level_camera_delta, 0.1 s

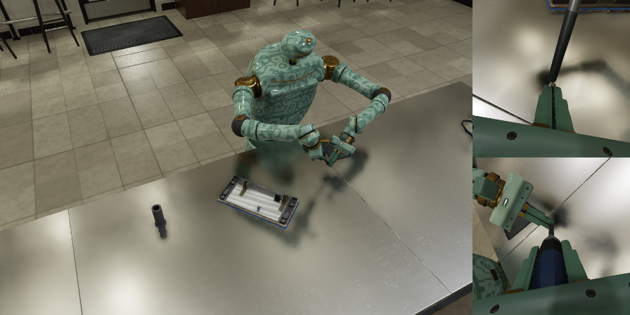R 338 1013 1096, 44 82 36, 2 39 -92, 30. L 406 1134 1158, -53 73 -44, -64 -1 77, 1. Base. Camera 1192, -2 68 73, 100 2 0

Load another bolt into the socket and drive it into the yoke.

R500499500500500500470 L500500500500500500499 B500500500
